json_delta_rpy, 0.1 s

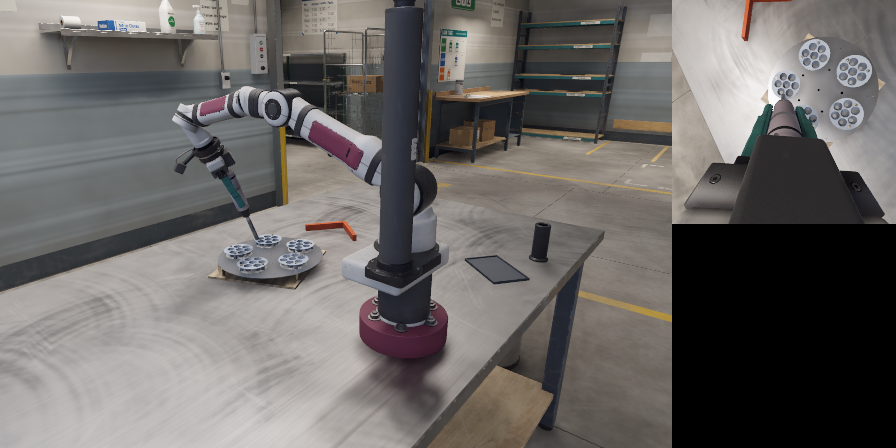R 529 -40 170, -7 -47 -88, -82 53 -22, 32. Camera -425 704 510, 61 -72 -33, -77 -64 -1

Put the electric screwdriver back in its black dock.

{"arm": {"position": {"x": -0.1, "y": 0.0, "z": 2.1}, "grip": 0.00}}
